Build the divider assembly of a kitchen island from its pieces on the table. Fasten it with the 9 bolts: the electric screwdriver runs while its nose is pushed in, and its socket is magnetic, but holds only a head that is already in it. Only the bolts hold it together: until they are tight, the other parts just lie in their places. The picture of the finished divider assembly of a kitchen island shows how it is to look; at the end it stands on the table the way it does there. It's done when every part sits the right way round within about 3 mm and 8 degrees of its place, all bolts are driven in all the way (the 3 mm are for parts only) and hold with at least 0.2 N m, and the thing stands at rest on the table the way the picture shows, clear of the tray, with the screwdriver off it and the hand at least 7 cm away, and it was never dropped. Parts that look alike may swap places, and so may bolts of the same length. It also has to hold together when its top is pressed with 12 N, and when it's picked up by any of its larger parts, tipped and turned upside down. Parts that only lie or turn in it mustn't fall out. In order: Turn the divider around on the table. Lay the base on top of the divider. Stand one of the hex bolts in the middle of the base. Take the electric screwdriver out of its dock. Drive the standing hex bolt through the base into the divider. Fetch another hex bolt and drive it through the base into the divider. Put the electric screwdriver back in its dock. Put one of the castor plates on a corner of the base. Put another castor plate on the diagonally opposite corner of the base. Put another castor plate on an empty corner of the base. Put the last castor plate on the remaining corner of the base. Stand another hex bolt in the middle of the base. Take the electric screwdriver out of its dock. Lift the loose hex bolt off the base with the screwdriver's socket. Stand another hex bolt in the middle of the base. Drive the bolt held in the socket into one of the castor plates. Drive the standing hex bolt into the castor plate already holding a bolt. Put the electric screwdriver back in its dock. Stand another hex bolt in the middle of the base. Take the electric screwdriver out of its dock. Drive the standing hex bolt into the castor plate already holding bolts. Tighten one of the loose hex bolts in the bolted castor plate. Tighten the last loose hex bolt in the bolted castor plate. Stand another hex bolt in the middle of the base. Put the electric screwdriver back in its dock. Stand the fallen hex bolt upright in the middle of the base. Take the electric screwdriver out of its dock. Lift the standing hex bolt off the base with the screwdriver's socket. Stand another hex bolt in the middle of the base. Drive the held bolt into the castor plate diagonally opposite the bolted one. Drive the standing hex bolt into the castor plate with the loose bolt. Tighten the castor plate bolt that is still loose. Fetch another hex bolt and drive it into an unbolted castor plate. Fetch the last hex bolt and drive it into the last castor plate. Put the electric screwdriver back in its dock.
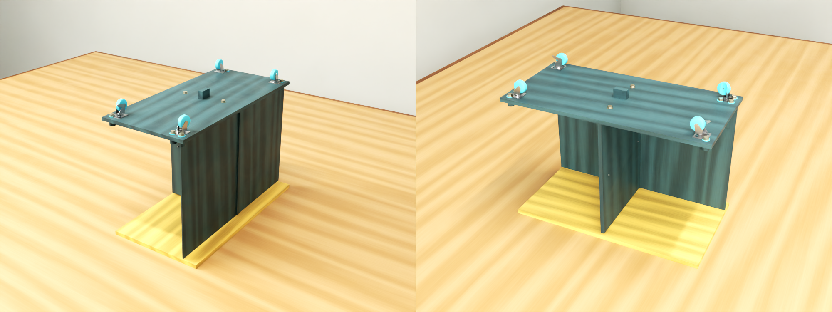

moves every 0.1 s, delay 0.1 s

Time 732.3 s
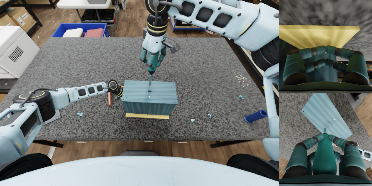C558 R511581338504600497430501429008t521489629i519513629m481506628r481492628e579536302 L497665336568574497505500600000t519507608i519495607m481494608r481506608e413584289 E500558

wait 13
R500499499
hold
R500500499
hold
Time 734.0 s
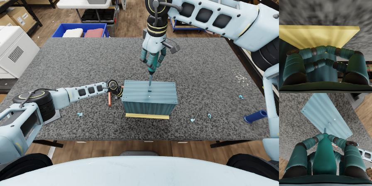C558 R511581338504600497430501429008t521489629i519513629m481506628r481492628e579537302 L497665336568574497505500600000t519507608i519495607m481494608r481506608e413584289 E500558

hold
hold
hold
hold
hold
hold
hold
hold
hold
hold
hold
hold
hold
R500498498
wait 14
R501500499
hold
